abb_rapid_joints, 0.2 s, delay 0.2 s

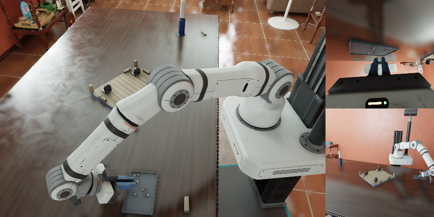R joints -22 68 59 1 106 1, 543 204 47, -75 -28 -60, 35 -94 0, 10. Torso joints 455. Base. Camera 486 645 776, -7 -73 -68, -99 10 0
MoveAbsJ [-22.3,68.5,59.0,1.4,105.8,1.5], vmax, fine, tool0;
g_MoveTo 9.7;
Set_torso [455.0];
Set_base [0.0,0.0,0.0];

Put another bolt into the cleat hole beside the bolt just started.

MoveAbsJ [-24.6,71.1,56.5,1.1,107.3,1.1], vmax, fine, tool0;
g_MoveTo 19.7;
